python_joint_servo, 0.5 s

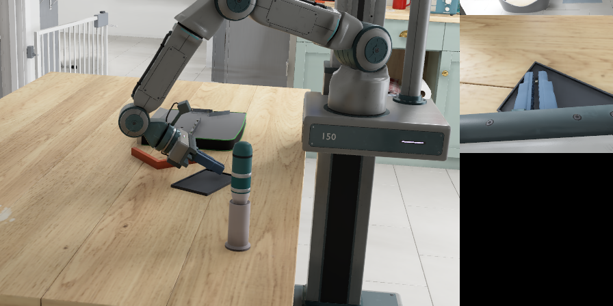R joints 60 66 -6 84 18 91 5, 281 -321 27, -16 86 -49, 98 17 -1, 6. Torso joints 506. Base. Camera 1964 -151 581, -95 -8 -29, -10 99 4
arm.servo_j([1.042, 1.147, -0.098, 1.461, 0.314, 1.591, 0.090])
arm.gripper.move(0.006)
torso.move(0.506)
base.move(0.000, 0.000, 0.000)

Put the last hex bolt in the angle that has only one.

arm.servo_j([1.068, 1.010, -0.180, 1.608, 0.347, 1.499, 0.175])
arm.gripper.move(0.000)
